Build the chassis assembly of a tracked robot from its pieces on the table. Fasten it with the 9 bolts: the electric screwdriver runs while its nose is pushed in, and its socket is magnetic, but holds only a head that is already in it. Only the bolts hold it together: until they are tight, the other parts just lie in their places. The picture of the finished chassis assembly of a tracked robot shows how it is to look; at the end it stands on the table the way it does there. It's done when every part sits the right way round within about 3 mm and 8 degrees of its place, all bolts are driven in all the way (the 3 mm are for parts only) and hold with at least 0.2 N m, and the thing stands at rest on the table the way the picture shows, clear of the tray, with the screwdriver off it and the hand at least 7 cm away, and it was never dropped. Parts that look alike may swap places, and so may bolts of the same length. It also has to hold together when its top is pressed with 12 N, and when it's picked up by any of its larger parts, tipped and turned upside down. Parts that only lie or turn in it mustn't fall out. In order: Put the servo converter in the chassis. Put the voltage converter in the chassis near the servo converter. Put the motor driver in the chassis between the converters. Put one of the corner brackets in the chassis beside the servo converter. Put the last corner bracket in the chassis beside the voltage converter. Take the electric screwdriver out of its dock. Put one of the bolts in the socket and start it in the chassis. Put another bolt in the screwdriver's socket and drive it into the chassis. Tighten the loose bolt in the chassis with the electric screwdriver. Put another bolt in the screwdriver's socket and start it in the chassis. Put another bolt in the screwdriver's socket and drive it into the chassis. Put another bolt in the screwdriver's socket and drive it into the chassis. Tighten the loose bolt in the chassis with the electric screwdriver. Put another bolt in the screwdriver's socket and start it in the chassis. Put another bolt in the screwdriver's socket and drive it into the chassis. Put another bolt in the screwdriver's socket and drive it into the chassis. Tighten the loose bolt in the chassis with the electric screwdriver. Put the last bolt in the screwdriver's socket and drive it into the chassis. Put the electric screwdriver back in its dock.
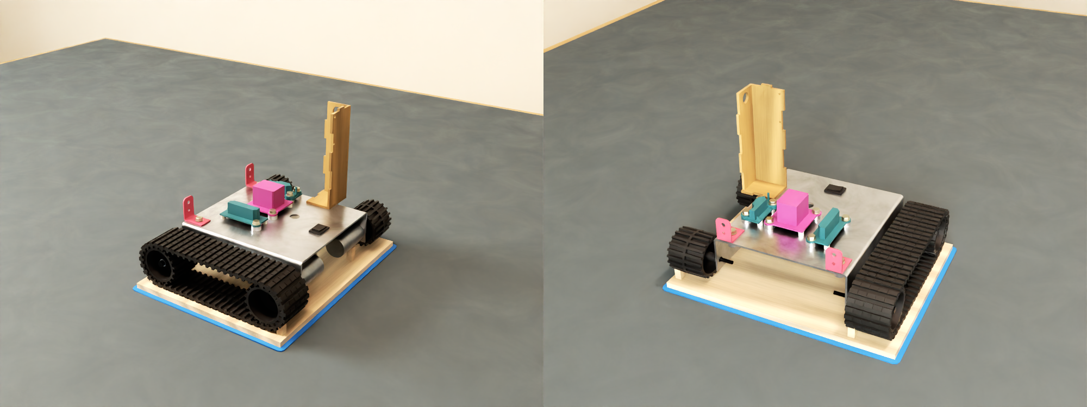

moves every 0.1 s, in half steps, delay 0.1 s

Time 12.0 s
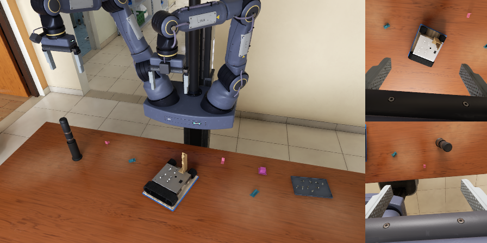C539 R391619471500600500403500525096e428571539 L487629449501600500597499474110e554569490

R540570496500500500460 L555556480500510500500
R548584494498500500466 L564568474498512500460
R552590495 L567574473498512500460
R555594497 L572576474500514500460
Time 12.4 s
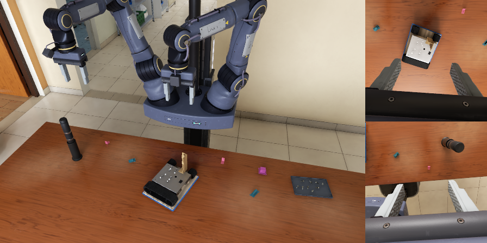C539 R399634470500600500403500525056e429571542 L498641444501600500594499467064e561569490

R554594495 L572576474500514500463
R554594495 L569576472500512500500
R554596495 L571578472500512500500
R552594495 L573576471498514500500
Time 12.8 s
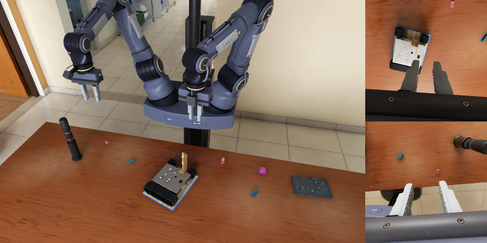C539 R410654469500600500403500525041e429571540 L512657438501600500591499458020e565570488

R552594493 L573576471498514500500
R550594496 L572576474500512500500
R550596496 L572576474500512500500
R552596495 L571576472498514500500
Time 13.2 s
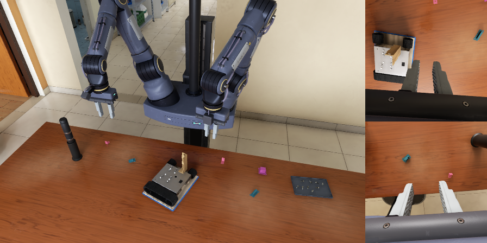C539 R420675467500600500403500525041e428572530 L527674432500600500586500450020e566572483

R552592495 L567574473498514500500
R552592495 L567574471500512500500
R550588496 L571578470500512500500
R542576496 L569576470498514500500
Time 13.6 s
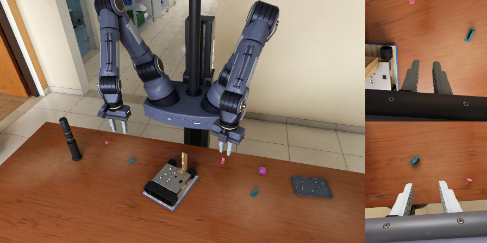C539 R431694466500600500403500525041e428576513 L541690426500600501581500442020e567577474

R534562498 L570576474498514500500
R523542500 L570574474498514499500
R513522501 L569572472498512499500
L569574472498512500500
